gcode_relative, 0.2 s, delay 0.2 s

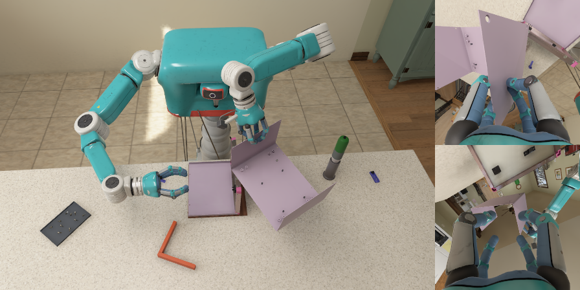R 547 -113 214, -11 99 -1, -32 -3 95, 53, tips 0 -34 123, 33 0 123, 0 33 123, -33 0 123. L 490 109 339, 20 27 -94, -24 -92 -32, 1, tips 0 6 119, 9 0 120, 0 -9 121, -8 0 120. Base. Camera 1151 -21 1088, -65 2 -76, 3 100 -1

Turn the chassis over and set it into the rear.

T1 G91 G1 X0.0 Y0.0 Z0.0 A0.0 B0.0 C0.0 S55.7
T2 G91 G1 X-7.3 Y-25.9 Z9.1 A-3.5 B2.2 C-7.3 S0.0
